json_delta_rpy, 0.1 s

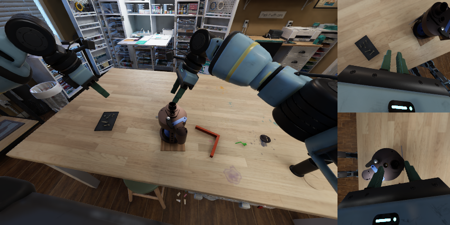R 599 56 233, -12 40 -91, 96 27 -1, 56. L 515 317 273, 31 -22 -93, -57 -82 0, 15. Base. Head 10 45. Camera 206 14 521, 70 12 -70, 17 -99 0

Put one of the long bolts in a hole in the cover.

{"right": {"position": {"x": -2.5, "y": -9.9, "z": 1.1}, "rotation": {"roll": -0.6, "pitch": 0.4, "yaw": -2.0}}, "left": {"position": {"x": 2.9, "y": 2.8, "z": -10.2}, "rotation": {"roll": 3.2, "pitch": 1.6, "yaw": -1.5}}}
